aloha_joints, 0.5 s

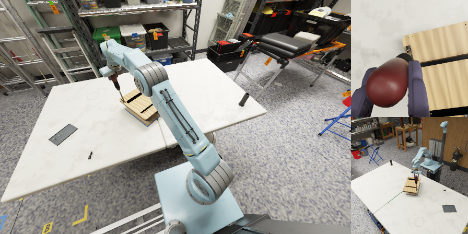R joints -20 50 3 48 -15 64 155, 753 288 298, 41 24 -88, 49 -87 -1, 34. Torso joints 488. Base. Camera 11 159 710, 59 -21 -78, -34 -94 0
[-0.356, 0.871, 0.047, 0.835, -0.259, 1.114, 2.697, 0.47, 0.488, 0.000, 0.000, 0.000]

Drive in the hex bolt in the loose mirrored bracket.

[-0.357, 0.876, 0.046, 0.843, -0.256, 1.101, 2.701, 0.36, 0.488, 0.000, 0.000, 0.000]
